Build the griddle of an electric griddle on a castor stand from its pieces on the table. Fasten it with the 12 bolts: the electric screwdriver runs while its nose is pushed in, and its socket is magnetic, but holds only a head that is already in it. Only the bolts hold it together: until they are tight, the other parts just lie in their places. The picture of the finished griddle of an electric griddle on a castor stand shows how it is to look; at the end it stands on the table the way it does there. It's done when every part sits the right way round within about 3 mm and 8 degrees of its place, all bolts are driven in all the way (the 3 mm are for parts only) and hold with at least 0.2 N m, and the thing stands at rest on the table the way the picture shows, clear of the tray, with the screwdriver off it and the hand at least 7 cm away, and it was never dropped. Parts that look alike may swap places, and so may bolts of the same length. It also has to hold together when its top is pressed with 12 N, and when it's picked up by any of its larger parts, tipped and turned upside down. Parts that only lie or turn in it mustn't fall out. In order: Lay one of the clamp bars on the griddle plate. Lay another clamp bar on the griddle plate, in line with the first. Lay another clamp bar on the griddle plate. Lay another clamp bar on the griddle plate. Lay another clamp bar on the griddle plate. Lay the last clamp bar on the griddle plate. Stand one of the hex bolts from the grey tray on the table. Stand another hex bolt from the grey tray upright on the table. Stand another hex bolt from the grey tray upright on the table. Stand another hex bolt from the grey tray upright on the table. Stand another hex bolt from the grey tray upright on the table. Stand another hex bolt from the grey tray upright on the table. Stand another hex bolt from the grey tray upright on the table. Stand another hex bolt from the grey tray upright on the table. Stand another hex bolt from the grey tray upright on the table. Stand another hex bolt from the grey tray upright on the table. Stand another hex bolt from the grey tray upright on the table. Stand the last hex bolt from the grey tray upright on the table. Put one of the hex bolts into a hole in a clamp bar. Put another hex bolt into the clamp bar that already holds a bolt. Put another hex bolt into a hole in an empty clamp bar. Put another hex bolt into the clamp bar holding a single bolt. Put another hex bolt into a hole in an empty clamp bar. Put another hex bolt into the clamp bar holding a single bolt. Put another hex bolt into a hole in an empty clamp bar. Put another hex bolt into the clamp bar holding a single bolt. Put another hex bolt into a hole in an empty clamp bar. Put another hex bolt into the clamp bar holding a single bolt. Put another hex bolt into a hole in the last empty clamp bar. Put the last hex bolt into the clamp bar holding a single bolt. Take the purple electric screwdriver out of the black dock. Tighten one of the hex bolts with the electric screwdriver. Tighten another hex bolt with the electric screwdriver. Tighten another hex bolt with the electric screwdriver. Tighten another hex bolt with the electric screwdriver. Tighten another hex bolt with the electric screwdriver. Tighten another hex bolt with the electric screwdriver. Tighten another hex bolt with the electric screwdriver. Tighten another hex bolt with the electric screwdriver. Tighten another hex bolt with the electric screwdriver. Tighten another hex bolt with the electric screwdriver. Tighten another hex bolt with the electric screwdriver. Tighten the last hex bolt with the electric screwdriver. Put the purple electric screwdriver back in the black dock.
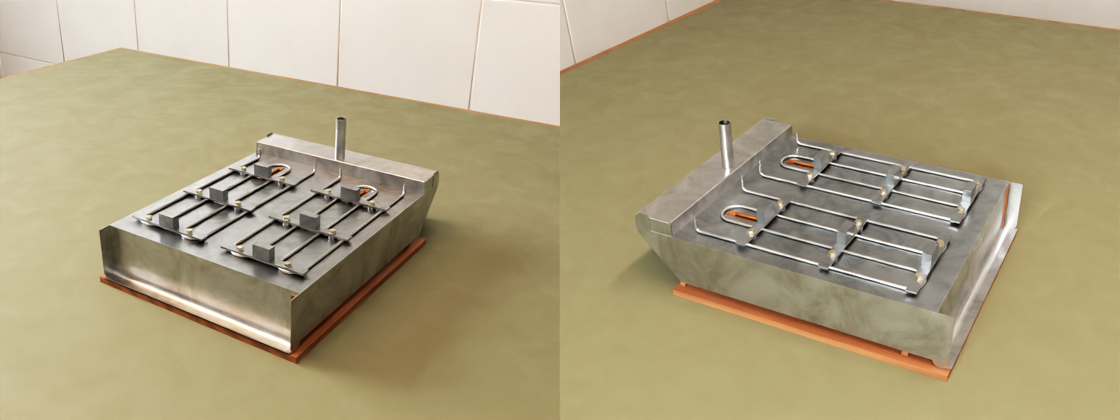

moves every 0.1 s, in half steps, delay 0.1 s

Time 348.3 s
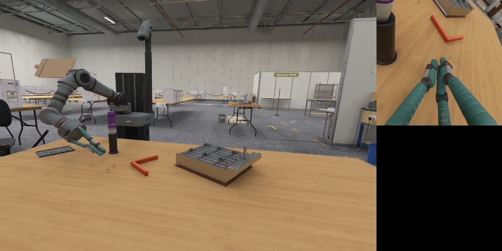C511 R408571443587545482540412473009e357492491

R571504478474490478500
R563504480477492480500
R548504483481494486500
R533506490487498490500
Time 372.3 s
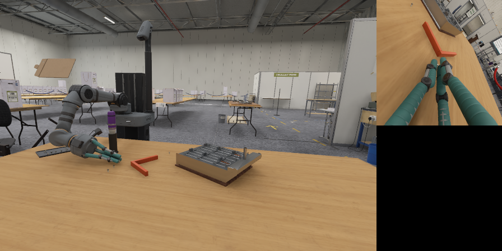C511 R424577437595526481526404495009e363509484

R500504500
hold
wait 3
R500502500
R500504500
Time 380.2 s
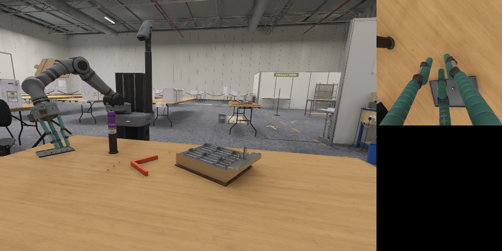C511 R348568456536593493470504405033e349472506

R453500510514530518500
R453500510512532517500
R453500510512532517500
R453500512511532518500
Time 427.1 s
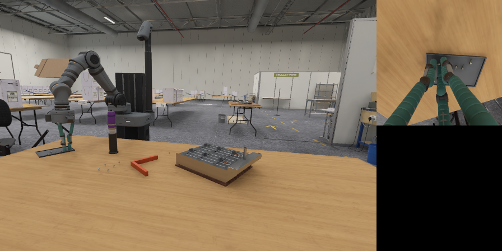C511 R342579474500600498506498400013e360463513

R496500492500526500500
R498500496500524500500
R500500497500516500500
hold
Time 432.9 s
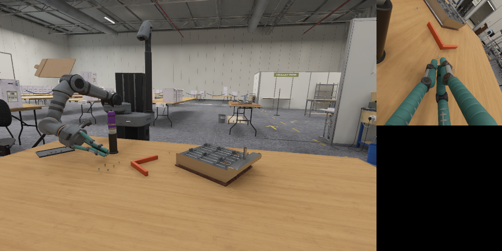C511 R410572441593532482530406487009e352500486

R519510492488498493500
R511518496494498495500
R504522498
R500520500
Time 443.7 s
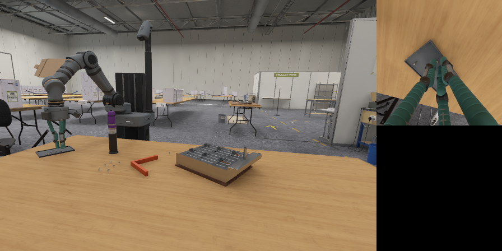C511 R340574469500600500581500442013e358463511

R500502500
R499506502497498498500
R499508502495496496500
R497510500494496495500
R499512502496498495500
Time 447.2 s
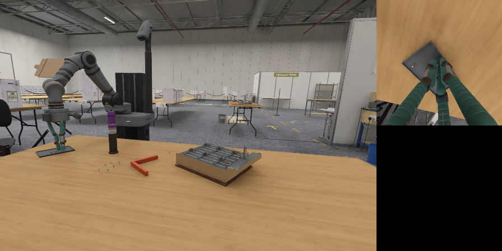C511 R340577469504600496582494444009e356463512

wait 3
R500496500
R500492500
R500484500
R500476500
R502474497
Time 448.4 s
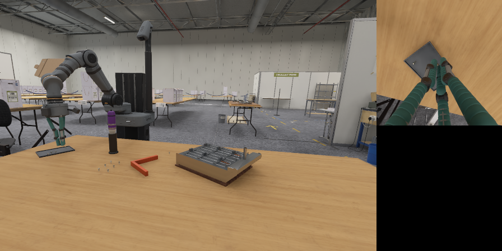C511 R342570468508600496583491445009e356461514

R550502470493490470500
R556502465491490466500
R560502463489490464500
R563502462489490464500
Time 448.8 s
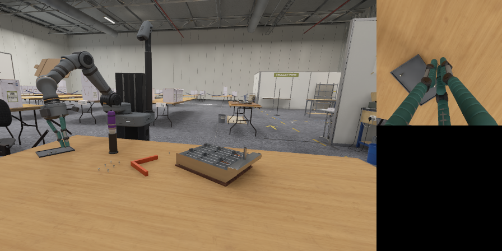C511 R352570462528596492583471452009e352464511

R564502461488488463500
R562502461488490463500
R562502461486490465500
R562502461485492464500
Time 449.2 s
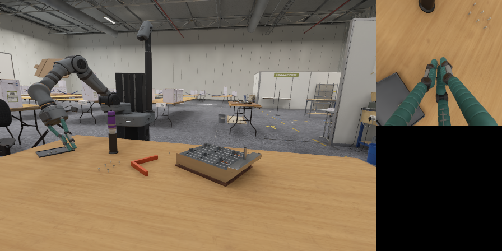C511 R366570453553584488576447462009e346472504

R563502462485492464500
R563502462484492465500
R566502462484492465500
R566502462485494464500
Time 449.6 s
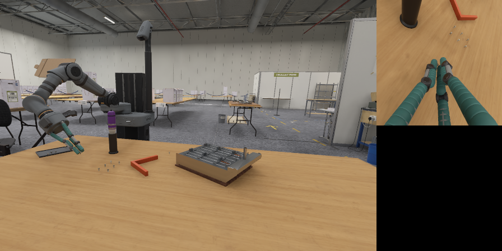C511 R381571444576563485559423475009e343486494

R563504462484496465500
R560502463482496467500
R557502468484496468500
R546504472488498473500
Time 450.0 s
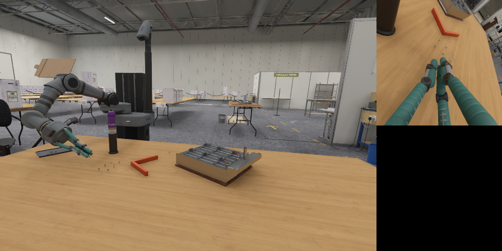C511 R395571436590540483538408488009e343501487

R536504479490500480500
R524510485492500487500
R513520492
R505524496
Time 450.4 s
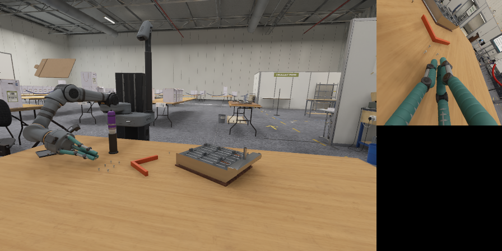C511 R402573432595527482526404494009e345512484

R502522501
R500518500
R498510499
R500506500
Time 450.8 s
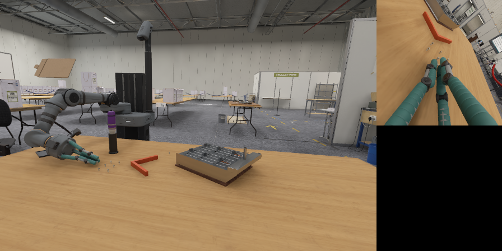C511 R402577431595527481526404494009e345515484

hold
hold
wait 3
R497502500
R497504500
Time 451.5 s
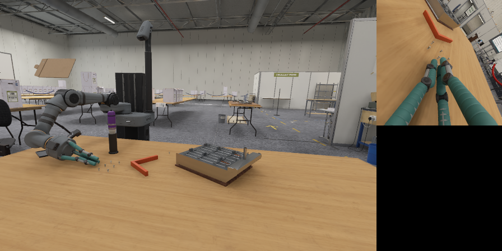C511 R402578431595527481526404494009e345515484

R500504500
hold
R502502501
R500504500
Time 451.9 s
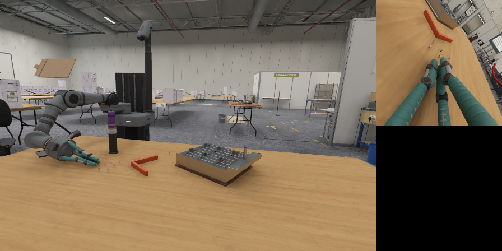C511 R402578431595527481526404494009e345516484

R500500500
hold
hold
hold
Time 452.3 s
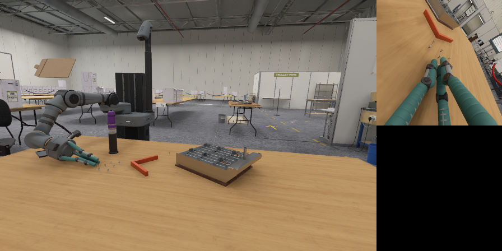C511 R402578431595527481526404494009e345515484

hold
hold
R500500500500500500504
hold
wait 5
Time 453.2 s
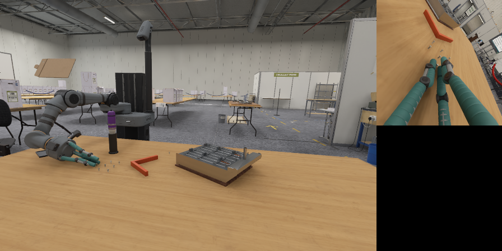C511 R402578431595527481526404494014e345515484

R497500500
R494498501
R489494502
R485492504500500500520
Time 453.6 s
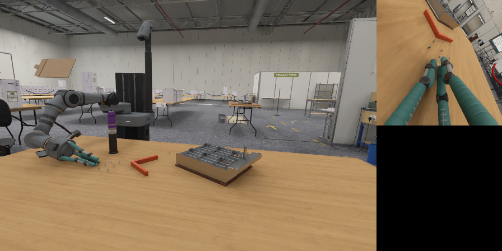C511 R401578432595527481526404494014e344515484

R485488504
R488482503
R490482503
R492486501
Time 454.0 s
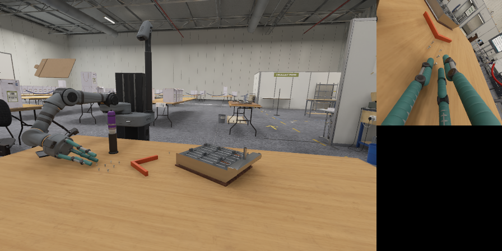C511 R398575432594527481526404494034e342512485

hold
hold
hold
hold
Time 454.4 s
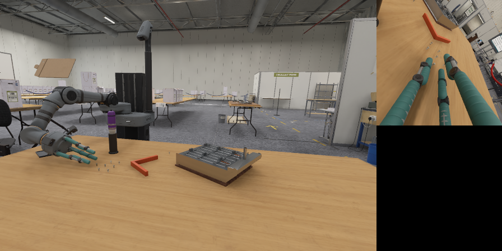C511 R397574432595527481526404494034e342511485

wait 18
R500498500
R500492500
R500486500
R499484502497498500500
R495484504495498504500
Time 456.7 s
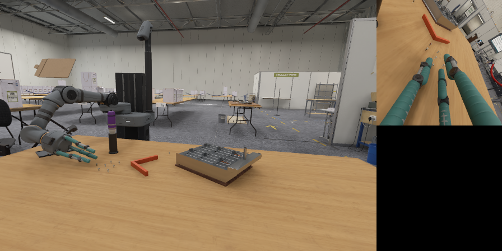C511 R397571432595527481526404495034e342509485

R486490505490496507500
R481496506483494512500
R474500508480492517500
R472498511476490519500
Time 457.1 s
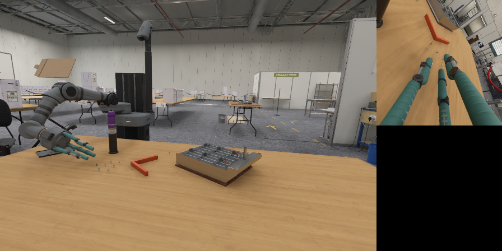C511 R394570434593532482533406505034e340504487

R469498512473488522500
R468500513473486522500
R468500513473484522500
R468500513475484524500
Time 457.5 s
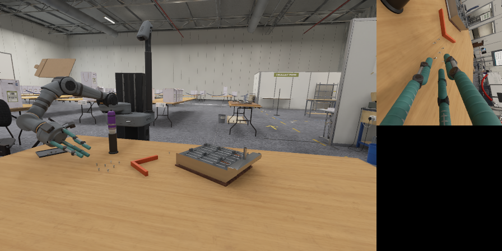C511 R387569436588543482547416527034e338497490

R468498513475482524500
R466496512475480524500
R469498512476480522500
R470500513476480522500
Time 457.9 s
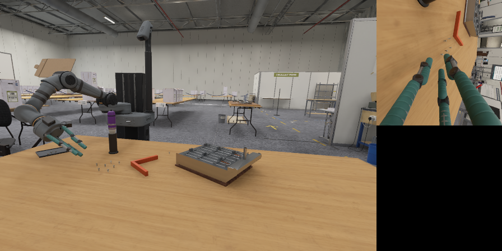C511 R380569439582555484555433549034e338490493

R469498514476480522500
R468498513478478523500
R466500512479478522500
R469500512479476522500
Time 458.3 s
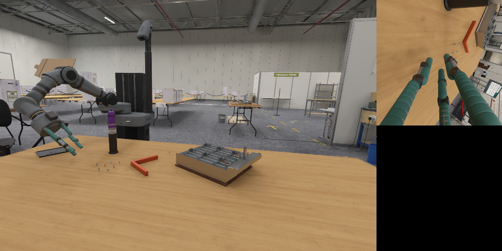C511 R373569442574566485555453569034e338484496

R469500514480476523500
R470498513482474521500
R469498512482474521500
R469500512482474521500
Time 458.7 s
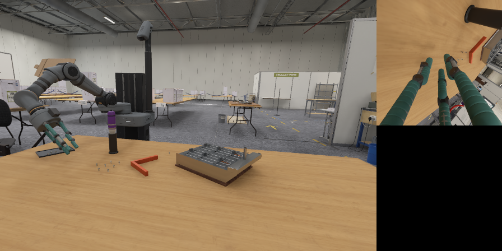C511 R367568445566574487548471583034e338480499

R468498513484474521500
R468500513484472521500
R469500512484470521500
R470500513487470520500
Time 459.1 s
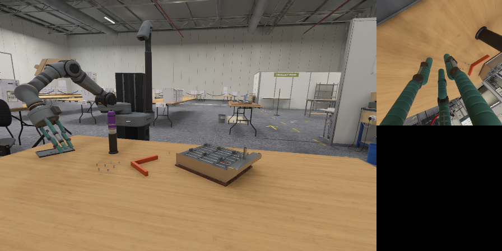C511 R359568448554583489531492595034e339475502

R470498513487472520500
R468498513487470520500
R468498513489470522500
R469500512490470520500
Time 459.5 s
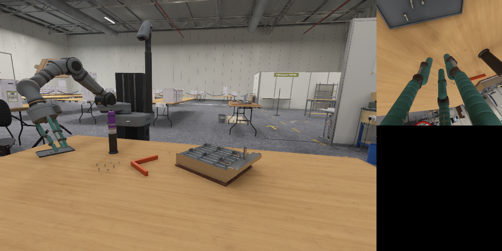C511 R353568450544589491511504599034e340473504

R470500510491468518500
R469500512493468520500
R468500513493468520500
R469500514496468519500
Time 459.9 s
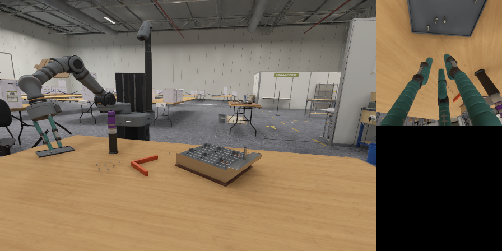C511 R346568453532594494486511598034e341470506

R469500514496468519500
R469498512496466519500
R469498512498466519500
R468500513498466519500
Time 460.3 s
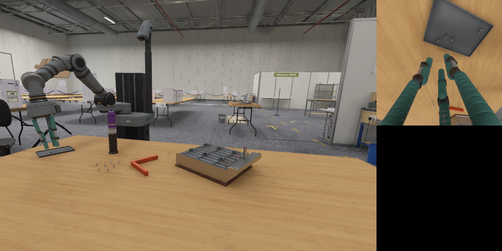C511 R338568457518598497457511590034e343468508

R469500512500468517500
R472500511501468516500
R476500509501472516500
R481502508500480513500
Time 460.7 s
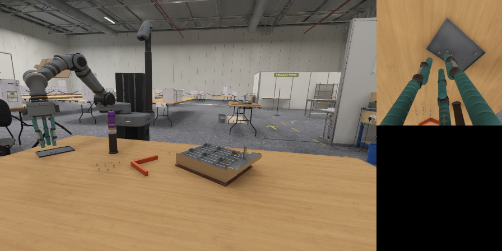C511 R332568459506600499435504576034e344466509

R488508506501486508500
R493516502502492504500
R496522502502496501500
R499524502
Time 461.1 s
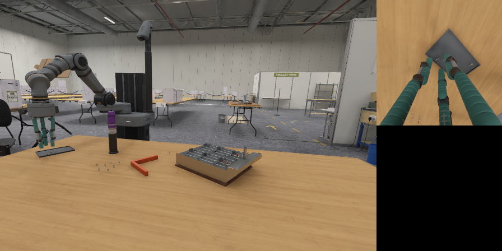C511 R329570460501600500428500570034e344467508

R500516500
R500510500
hold
hold
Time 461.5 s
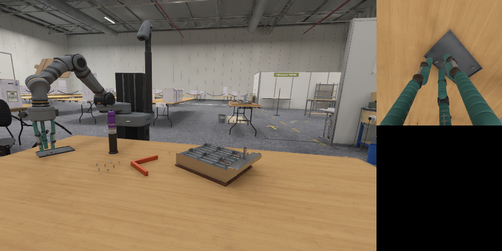C511 R329574460501600500428500569034e344468507

hold
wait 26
R500500500500500500480
hold
hold
